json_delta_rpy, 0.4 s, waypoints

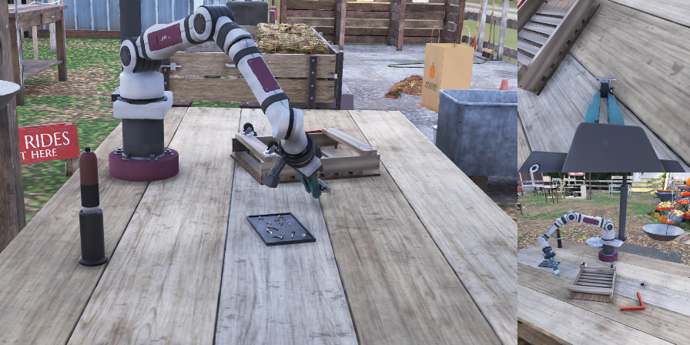R 398 -241 38, 27 64 -72, 64 -68 -36, 10. Camera 271 -1607 475, 1 96 -28, 100 0 2

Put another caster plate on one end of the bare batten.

{"arm": {"position": {"x": -4.9, "y": 25.0, "z": 10.0}, "rotation": {"roll": 12.5, "pitch": 20.9, "yaw": -18.6}, "grip": 0.07}}
